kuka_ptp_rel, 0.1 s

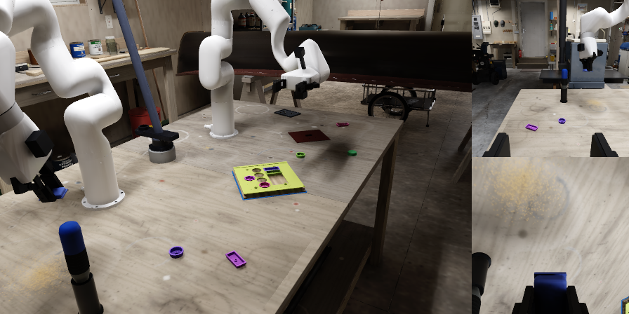R joints 11 -24 -61 127 -8 80 -69, 280 -602 230, 0 32 -95, -44 85 28, 24. L joints -7 6 9 132 91 88 -137, 482 73 299, 0 -100 0, -100 0 0, 64. Camera 950 -951 555, -50 77 -39, 85 53 -4

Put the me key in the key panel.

R: PTP_REL {A1 2.04, A2 1.73, A3 -0.57, A4 -1.05, A5 3.55, A6 1.30, A7 1.12}
R: GRIP(18.1)
